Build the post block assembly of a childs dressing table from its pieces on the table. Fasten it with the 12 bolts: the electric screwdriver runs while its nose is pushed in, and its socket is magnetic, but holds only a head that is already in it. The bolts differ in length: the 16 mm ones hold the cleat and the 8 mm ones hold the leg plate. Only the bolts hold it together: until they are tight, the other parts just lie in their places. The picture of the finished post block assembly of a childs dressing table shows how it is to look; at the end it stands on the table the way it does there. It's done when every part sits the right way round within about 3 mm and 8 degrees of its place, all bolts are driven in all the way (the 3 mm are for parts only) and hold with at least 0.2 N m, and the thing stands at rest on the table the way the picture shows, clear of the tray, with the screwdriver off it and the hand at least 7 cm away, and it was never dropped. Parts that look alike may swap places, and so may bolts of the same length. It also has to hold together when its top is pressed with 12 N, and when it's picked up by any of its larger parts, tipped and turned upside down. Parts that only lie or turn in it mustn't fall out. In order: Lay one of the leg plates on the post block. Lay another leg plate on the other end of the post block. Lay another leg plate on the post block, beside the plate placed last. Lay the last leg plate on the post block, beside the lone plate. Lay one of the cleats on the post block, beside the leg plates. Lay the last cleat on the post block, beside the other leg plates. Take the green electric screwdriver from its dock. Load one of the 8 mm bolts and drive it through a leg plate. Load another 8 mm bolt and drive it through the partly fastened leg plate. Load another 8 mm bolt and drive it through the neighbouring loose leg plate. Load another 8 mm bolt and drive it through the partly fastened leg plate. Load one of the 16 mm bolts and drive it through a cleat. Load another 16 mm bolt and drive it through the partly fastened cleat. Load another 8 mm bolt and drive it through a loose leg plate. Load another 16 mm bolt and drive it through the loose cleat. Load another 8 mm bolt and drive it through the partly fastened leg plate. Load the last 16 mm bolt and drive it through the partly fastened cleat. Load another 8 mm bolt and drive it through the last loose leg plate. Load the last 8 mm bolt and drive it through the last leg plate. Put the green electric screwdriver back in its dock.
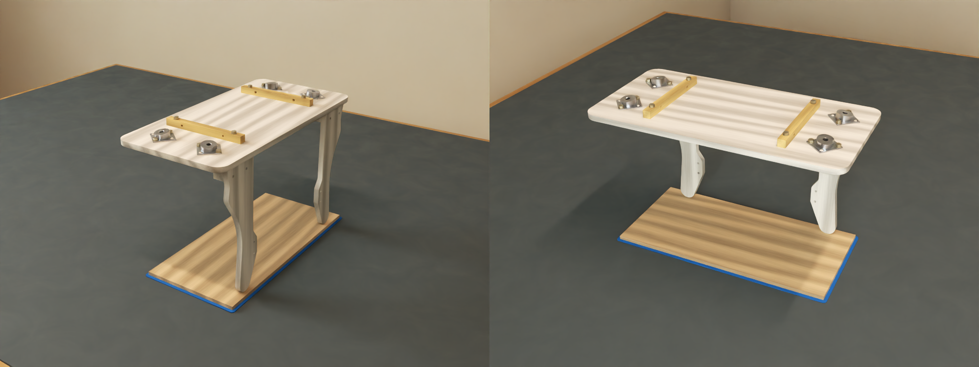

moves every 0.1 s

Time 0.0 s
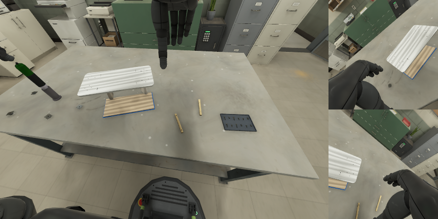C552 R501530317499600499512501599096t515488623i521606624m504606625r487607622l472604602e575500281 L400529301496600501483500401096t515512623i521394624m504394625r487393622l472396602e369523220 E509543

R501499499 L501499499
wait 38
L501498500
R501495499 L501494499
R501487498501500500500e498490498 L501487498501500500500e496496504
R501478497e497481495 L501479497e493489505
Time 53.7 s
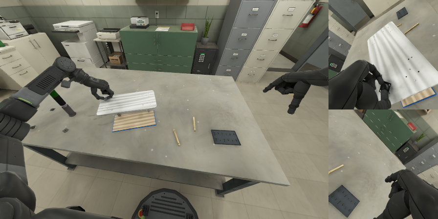C546 R607567324499600499486501599071t515488623i515605624m506543574r490540566l479539560e637554240 L416601370499600504403500474005t518468606i518440608m507455563r489457556l478458551e384562291 E509543

hold
hold
hold
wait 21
L501500498500498500500
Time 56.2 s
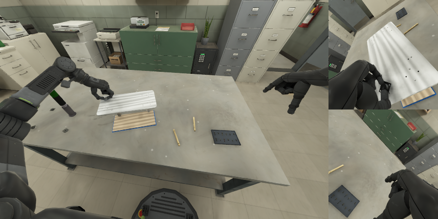C546 R607567324499600499486501599071t515488623i515605624m506543574r490540566l479539560e637554240 L416601370499600504403500475005t518468606i518440608m507455563r489457556l478458551e384562291 E509543

L501501497
L501501497
hold
L501500499
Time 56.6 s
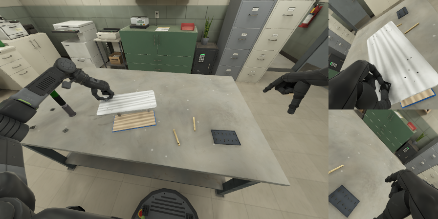C546 R607567324499600499486501599071t515488623i515605624m506543574r490540566l479539560e637554240 L416601369499600504404500473005t518468606i518440608m507455563r489457556l478458551e383562291 E509543

L500501500
hold
hold
L500500499
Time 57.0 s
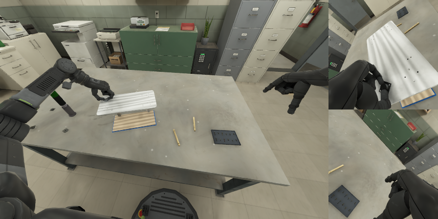C546 R607567324499600499486501599071t515488623i515605624m506543574r490540566l479539560e637554240 L416602369499600504404500473005t518468606i518440608m507455563r489457556l478458551e383563291 E509543

hold
hold
L500500499
hold
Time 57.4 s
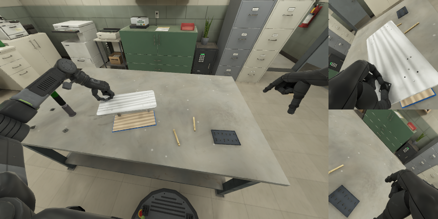C546 R607567324499600499486501599071t515488623i515605624m506543574r490540566l479539560e637554240 L417602369499600504404500473005t518468606i518440608m507455563r489457556l478458551e383563291 E509543

L500500499
hold
L500499499
Lt501496498
hold
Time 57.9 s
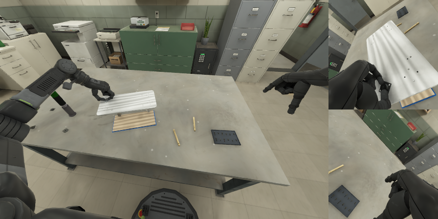C546 R607567324499600499486501599071t515488623i515605624m506543574r490540566l479539560e637554240 L417602369499600504404500473005t518468606i518440608m507455563r489457556l478458551e383563291 E509543

hold
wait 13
Lt500497498i501504498
Lt500499499i500501499
Lt500501500i500499500
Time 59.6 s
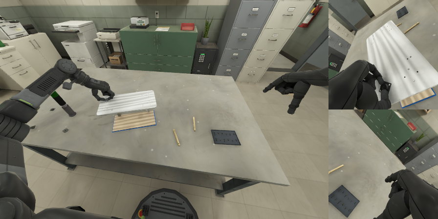C546 R607567324499600499486501599071t515488623i515605624m506543574r490540566l479539560e637554240 L417602369499600504404500473005t518468606i518440608m507455563r489457556l478458551e383563291 E509543

Lt500502500i500499500
Lt500503500i500498500
Lt500501500
hold
L500497499t500499500i500499500m500501505r500502503l500501501
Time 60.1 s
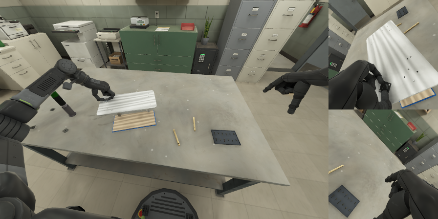C546 R607567324499600499486501599071t515488623i515605624m506543574r490540566l479539560e637554240 L417602369499600504404500473008t518470606i518437608m507455563r490457556l478458551e383563291 E509543

L500496499m500502507r500502506l501502505
L500494499m500502508r500502506l501501504
L500493499t499503500i499497500m500500506r500500503l500501503
L500492499t499507501i499494500m500499504r500500502l501502503
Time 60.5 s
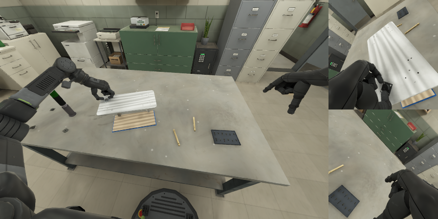C546 R607567324499600499486501599071t515488623i515605624m506543574r490540566l479539560e637554240 L417601369499600504404500473010t517471606i518435608m507457572r490460562l478460555e383562291 E509543

L500491499t499506500r500500502
L500486499t500503500l501501502
L500482500m500500501r500500502l500500501
L500486500r500500502
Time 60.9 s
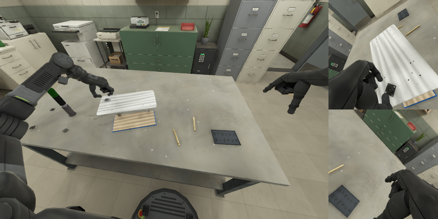C546 R607567324499600499486501599071t515488623i515605624m506543574r490540566l479539560e637554240 L416595370499600504404500473017t517476607i517431608m507456574r490460565l479462558e383561291 E509543

Ll500499501
hold
Ll500499501
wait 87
Le501504500
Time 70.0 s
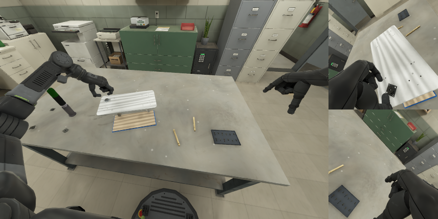C546 R607567324499600499486501599071t515488623i515605624m506543574r490540566l479539560e637554240 L416595370499600504404500473017t517476607i517431608m507456574r490460566l479461559e384561292 E509543

Le503511501
Le505517503
L500499499e507519503
Le509519504
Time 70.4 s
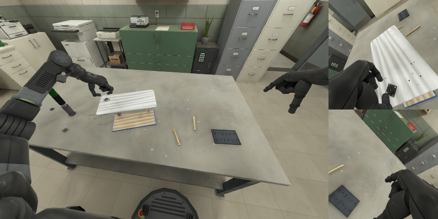C546 R607566324499600499486501599071t515488623i515605624m506543574r490540566l479539560e637554240 L416594369499600504404501473017t517476607i517431608m507456574r490460566l479461559e385565292 E509543

Le511518504
Le512519505
Le513519506
Le514519507
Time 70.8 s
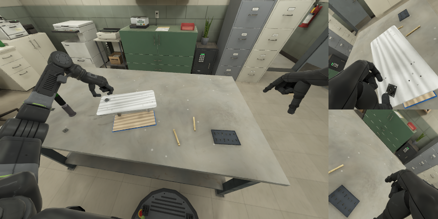C546 R607567324499600499486501599071t515488623i515605624m506543574r490540566l479539560e637554240 L416595369500600504404501473017t517476607i517431608m507456574r490460566l479461559e390573295 E509543

Le516518508
Le518517508
Le520516509
Le517513507
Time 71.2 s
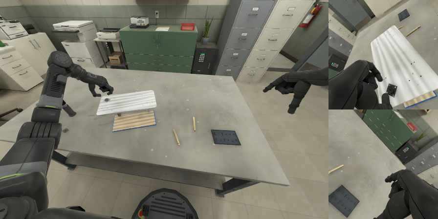C546 R607567324499600499486501599071t515488623i515605624m506543574r490540566l479539560e637554240 L416595370500600504404501473017t517476607i517431608m507456574r490460566l479461559e396580298 E509543

hold
hold
hold
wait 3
L499499499500499500500t500502500i500497500
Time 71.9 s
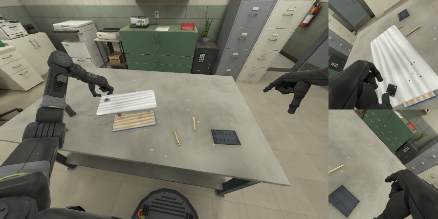C546 R607567324499600499486501599071t515488623i515605624m506543574r490540566l479539560e637554240 L416595369499600504404500473017t517476607i517431608m507456574r490460566l479461559e399581299 E509543

L493498497500497500500t499504500i499495500
L485498493500493500500t500502500i500498500e483497487
L471497488500487499500t499506500i499495499e470493475
L459497484499482499500t500503500i500498499
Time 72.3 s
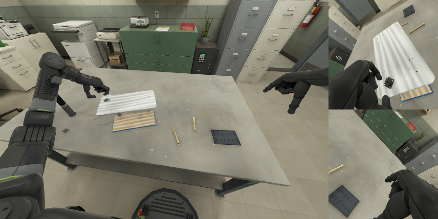C546 R607567324499600499486501599071t515488623i515605624m506543574r490540566l479539560e636555240 L409595366499600503408500461025t516481607i516425608m507456574r490460566l479461559e393581294 E508543

L450496481499478498500t499507503i499493503
L448496480499477499500t500502500i500497500
L447496480499476499500t499507507i499493507e472494464
L447497480498476499500t499505506i499496505
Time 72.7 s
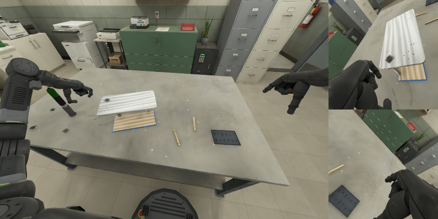C546 R607567324499600499486501599071t515488623i515605624m506543574r490540566l479539560e637555240 L389594359500600502425501434035t516487611i515418613m507456574r490460566l479461559e382580281 E509543

L449503480498476499500t499507510i499493510
L452511481498476499500t500503504i500498503
L456521483499476499500t500502504i500497505
L458528485499476499500t500502502
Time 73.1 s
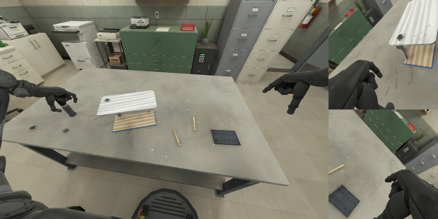C546 R607567324499600499486501599071t515488623i515605624m506543574r490540566l479539560e637555240 L371599352502600500450501414042t515492619i515413620m507456574r490460566l479461559e375579268 E509543

L460534485498476500500t500501503i500498504
L460537485498476500500t500502502
L461538485498476500500t500500502i500499502
L462538485498477500500t500502502
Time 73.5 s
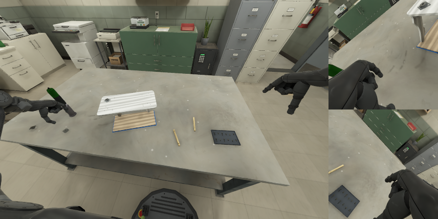C546 R607567324499600499486501599071t515488623i515605624m506543574r490540566l479539560e637555240 L355614346504600498480499402045t515494622i515411623m507456574r490460566l479461559e374585258 E509543

L462538485498476500500t500502502
L462538485498477500500
L466538486499479499500
L472537489499483500500
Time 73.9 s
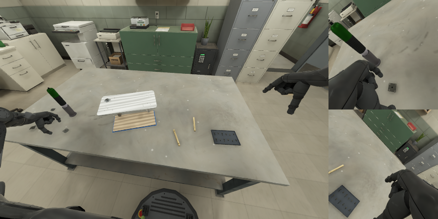C546 R607567324499600499486501599071t515488623i515605624m506543574r490540566l479539560e637555240 L341629340506600498510497401047t515496623i515411624m507456574r490460566l479461559e376591253 E509543

L482535494499489500500
L491530497499494501500
L497523499
L500515501
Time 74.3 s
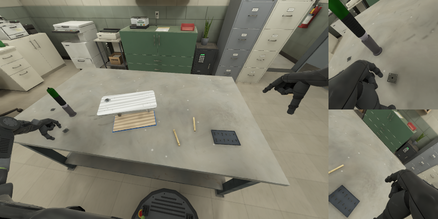C546 R607567324499600499486501599071t515488623i515605624m506543574r490540566l479539560e637555240 L337640339506600497518496402047t515496623i515411624m507456574r490460566l479461559e378595253 E509543

L501507501500500500500
hold
hold
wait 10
L501500501
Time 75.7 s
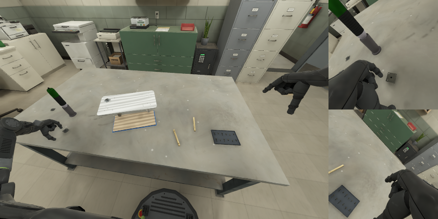C546 R607567324499600499486501599071t515488623i515605624m506543574r490540566l479539560e637555240 L337642339506600497518496402047t515496623i515411624m507456574r490460566l479461559e379595254 E509543

L501502502
L500504503
L500504502
L501504501
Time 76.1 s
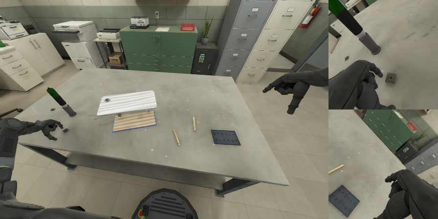C546 R607567324499600499486501599071t515488623i515605624m506543574r490540566l479539560e637555240 L337643340506600497518496402047t515496623i515411624m507456574r490460566l479461559e379595255 E509543

L501505500500501500500
L501504500
L500503500
hold
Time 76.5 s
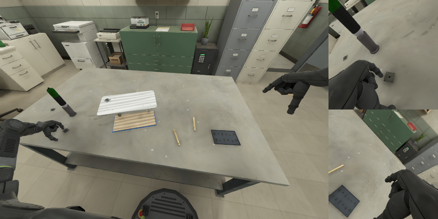C546 R607567324499600499486501599071t515488623i515605624m506543574r490540566l479539560e637555240 L337645340506600497517496402047t515496623i515411624m507456574r490460566l479461559e380596255 E509543

L500501500
L501501500
L501501500
hold
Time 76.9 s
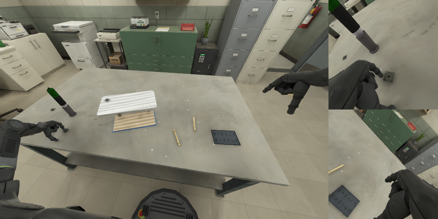C546 R607567324499600499486501599071t515488623i515605624m506543574r490540566l479539560e637555240 L337646340506600497517496402047t515496623i515411624m507456574r490460566l479461559e380596255 E509543

L500500500
L501501500
L501501500
L501501500
L500502500
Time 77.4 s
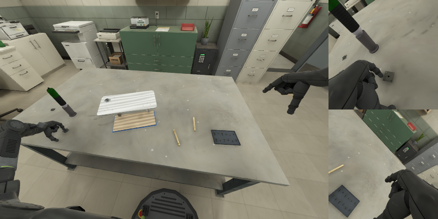C546 R607567324499600499486501599071t515488623i515605624m506543574r490540566l479539560e637555240 L337646340506600498517497402047t515496623i515411624m507456574r490460566l479461559e380596256 E509543

L500499500
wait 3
L501499500
Li500499501
hold
hold
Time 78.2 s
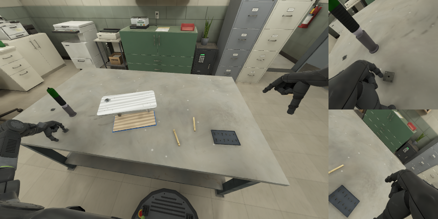C546 R607567324499600499486501599071t515488623i515605624m506543574r490540566l479539560e637555240 L337646340506600497517497402047t515496623i515411625m507456574r490460566l479461559e380596256 E509543

L504500498
L507501496i501499499
L509500496
L508499496
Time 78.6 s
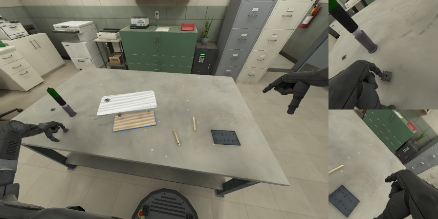C546 R607567324499600499486501599071t515488623i515605624m506543574r490540566l479539560e637555240 L339646339506600498517497402048t515496623i515409624m507456574r490460566l479461559e380598253 E509543

L507497497i500502500
L506495497
L506494497
L506494497
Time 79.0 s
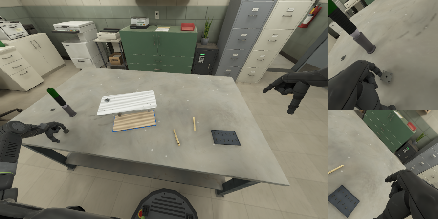C546 R607567324499600499486501599071t515488623i515605624m506543574r490540566l479539560e637555240 L342645338506600497517496402047t515496623i515411624m507456574r490460566l479461559e380598250 E509543

L506494497
L506494497
L507494497
L506495497
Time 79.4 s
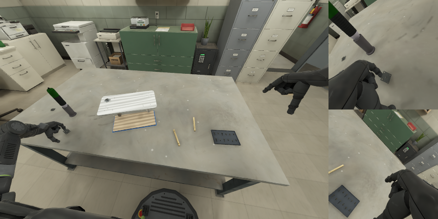C546 R607567324499600499486501599071t515488623i515605624m506543574r490540566l479539560e637555240 L344643336506600497517496402047t515496623i515411624m507456574r490460566l479461559e380599248 E509543

L506495497
L507495497
L507496496
L507497496
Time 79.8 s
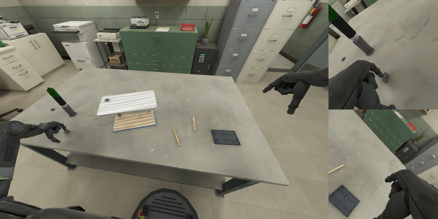C546 R607567324499600499486501599071t515488623i515605624m506543574r490540566l479539560e637555240 L346642335506600497517497402047t515496623i515411624m507456574r490460566l479461559e381600246 E509543

L508498496
L508499496
L509501496i500500501
L509501496
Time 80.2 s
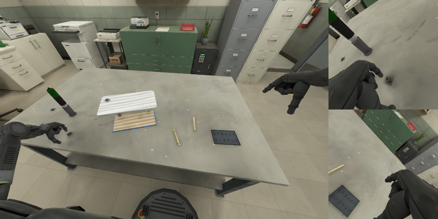C546 R607567324499600499486501599071t515488623i515605624m506543574r490540566l479539560e637555240 L349641333506600497517496402047t515496623i515411624m507456574r490460566l479461559e381601243 E509543

L509500496
L508498496t500499498i500503495
L505496498t500495493i500504492
L502495500500499501500t500493489i500506489
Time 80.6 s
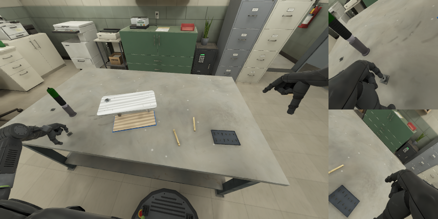C546 R607567324499600499486501599071t515488623i515605624m506543574r490540566l479539560e637555240 L352641332506600497517497402043t516493621i515415620m507456574r490460566l479461559e382602241 E509543

L499493506501498503500t500489486i501509488
L498495512501497505500t501488490i502511492
L496501519501496507500t501488495i501510496
L495508522501495507500t501493498i501506499
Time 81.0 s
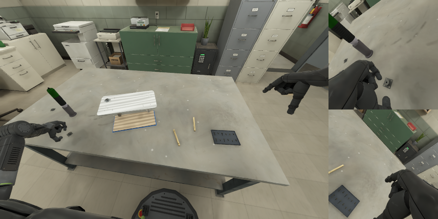C546 R607567324499600499486501599071t515488623i515605624m506543574r490540566l479539560e637555240 L351640336500600499521499402022t516479607i517427608m507456574r490460566l479461559e382602243 E509543

L496512520501495505500t501498499i501506499
L497511515501496502500
L498507508i500503500
Lt500497500
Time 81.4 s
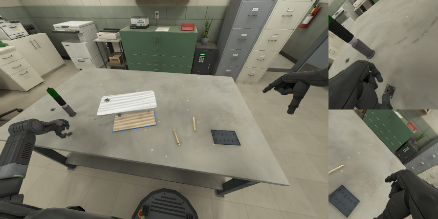C546 R607567324499600499486501599071t515488623i515605624m506543574r490540566l479539560e637555240 L349644342496600499527500404017t517477606i517433608m507456574r490460566l479461559e383603248 E509543

hold
Lt499500500i500501500
Lt500498499i501504498m500500499r500500499l500500499
Lt500495498i501507497m500500497r500500497l500500497
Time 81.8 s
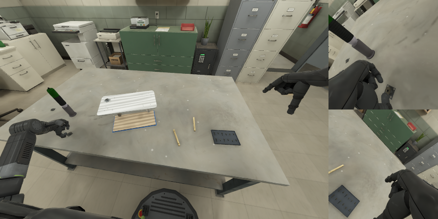C546 R607567324499600499486501599071t515488623i515605624m506543574r490540566l479539560e637555240 L349644342496600500527501404012t517474606i518436607m507456574r490460565l479461559e383603248 E509543

Lt501493498i501507497l501500497
Lt500500501i499496502m500500501r500500502l500500501
Lr500500502l500500502
Lr500500502
